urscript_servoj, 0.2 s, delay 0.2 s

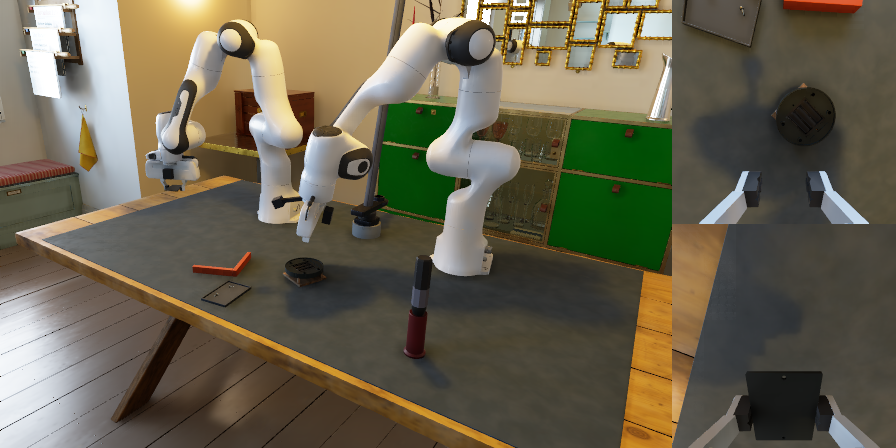R joints -18 7 -42 156 14 19 -101, 239 -718 98, 0 0 -100, -46 89 0, 48. L joints -9 5 46 146 14 25 -41, 434 65 159, 0 -20 -98, -91 -41 8, 37. Camera 1394 772 633, -79 -51 -35, -55 83 3
servoj([-0.3161, 0.1271, -0.7387, 2.7184, 0.2442, 0.3356, -1.7543]) # right
rq_move(102) # right
servoj([-0.1522, 0.0842, 0.7975, 2.5509, 0.2385, 0.4302, -0.7087]) # left
rq_move(138) # left

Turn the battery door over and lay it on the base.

servoj([-0.1332, 0.0046, -0.7358, 2.7867, 0.0203, 0.3480, -1.1894]) # right
rq_move(134) # right
servoj([-0.2533, -0.0079, 0.8338, 2.5585, 1.0588, 0.5236, -1.2171]) # left
rq_move(157) # left
